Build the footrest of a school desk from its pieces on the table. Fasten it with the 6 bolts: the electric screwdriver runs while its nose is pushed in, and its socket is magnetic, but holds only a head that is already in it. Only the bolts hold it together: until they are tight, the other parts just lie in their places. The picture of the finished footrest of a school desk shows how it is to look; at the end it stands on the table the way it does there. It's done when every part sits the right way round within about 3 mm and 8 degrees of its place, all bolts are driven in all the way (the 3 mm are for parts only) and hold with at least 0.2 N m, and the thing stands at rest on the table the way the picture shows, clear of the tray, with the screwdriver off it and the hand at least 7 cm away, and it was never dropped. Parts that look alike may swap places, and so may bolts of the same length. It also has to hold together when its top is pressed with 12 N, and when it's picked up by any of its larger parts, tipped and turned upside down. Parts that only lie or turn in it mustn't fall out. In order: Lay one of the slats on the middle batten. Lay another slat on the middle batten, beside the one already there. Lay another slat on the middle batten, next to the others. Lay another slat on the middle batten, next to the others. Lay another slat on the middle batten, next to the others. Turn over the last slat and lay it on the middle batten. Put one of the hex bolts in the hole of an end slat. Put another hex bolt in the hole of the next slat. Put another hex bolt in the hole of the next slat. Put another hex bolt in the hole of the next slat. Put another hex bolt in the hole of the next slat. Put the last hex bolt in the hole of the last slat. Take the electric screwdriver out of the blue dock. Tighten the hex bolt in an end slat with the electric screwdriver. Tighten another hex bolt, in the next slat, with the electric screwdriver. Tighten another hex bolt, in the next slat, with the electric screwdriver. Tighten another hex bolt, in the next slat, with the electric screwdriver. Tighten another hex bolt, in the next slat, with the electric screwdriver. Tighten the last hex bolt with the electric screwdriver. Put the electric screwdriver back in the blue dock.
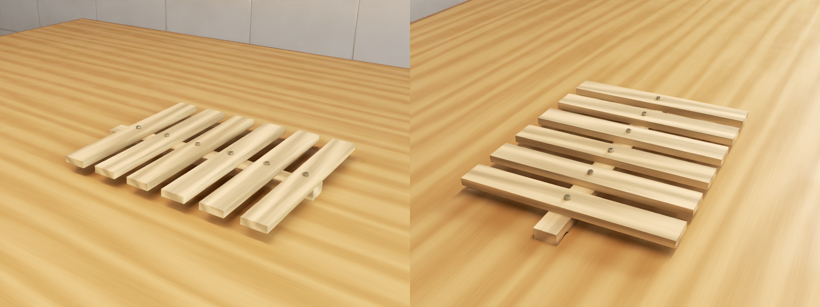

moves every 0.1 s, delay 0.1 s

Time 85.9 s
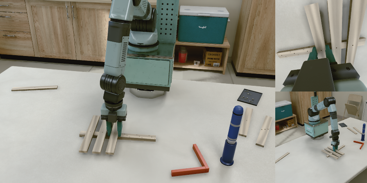C528 R477666468500600500400500509030e489530494

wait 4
R501500500
hold
hold
hold
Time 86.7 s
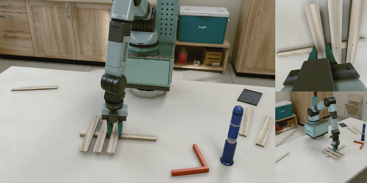C528 R478666468500600500400500509030e490530494

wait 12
R500500500500500500515
R500500500500500500507
hold
hold
hold
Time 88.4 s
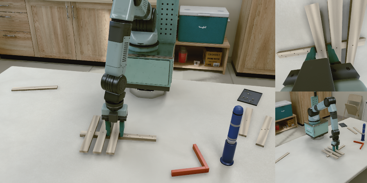C528 R478666468499600500400499508037e490530494

hold
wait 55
R500497500
R500493500
R494487503500501500500
